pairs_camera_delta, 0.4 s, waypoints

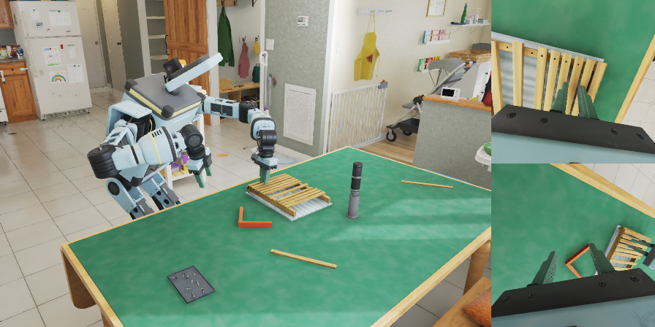R -158 61 1513, 18 76 62, 33 -64 69, 59. L 85 80 1768, -6 94 33, -59 -30 75, 20. Base. Camera 804, 0 -93 -37

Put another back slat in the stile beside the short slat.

L: position x=+1 y=-53 z=-22 rotation rx=+0.0 ry=-0.1 rz=+0.2 grip=+21 | base forward=+0 left=+0 turn_left=+0.0
